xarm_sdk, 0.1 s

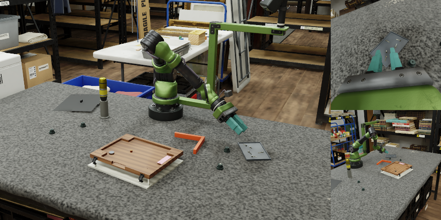R 164 423 74, 21 81 -55, 97 -24 0, 26. Camera 1615 794 731, -84 -41 -36, -44 90 1
arm.set_servo_cartesian([164.1, 423.3, 74.3, 179.5, -56.7, 76.3])
arm.set_gripper_position(234)

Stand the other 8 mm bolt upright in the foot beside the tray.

arm.set_servo_cartesian([161.7, 423.7, 62.8, 179.0, -59.2, 71.2])
